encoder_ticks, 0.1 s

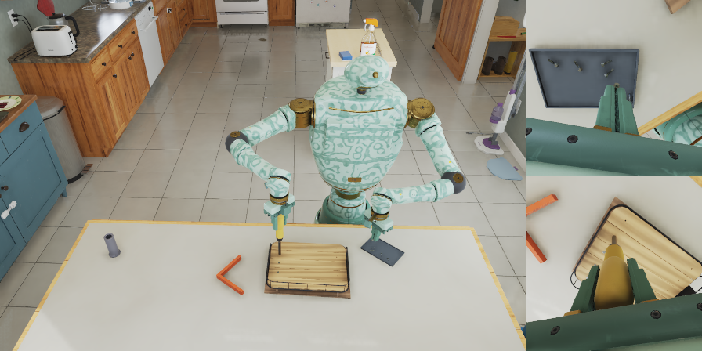R joints 88 57 -82 101 120 -110 33, 489 -314 200, 0 -1 -100, -71 70 -1, 34. L joints 64 25 -83 105 93 -109 -120, 398 68 50, 0 -1 -100, -79 -61 0, 2. Torso joints 319. Base. Camera 1642 -248 1305, -79 -8 -60, -7 100 -4
3049,2701,1109,3194,3412,796,2428,34,2772,2330,1099,3240,3106,812,688,2,319,0,0,2048

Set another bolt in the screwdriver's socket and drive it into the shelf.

3041,2700,1109,3192,3406,804,2422,0,2773,2330,1099,3240,3107,811,688,3,319,0,0,2048
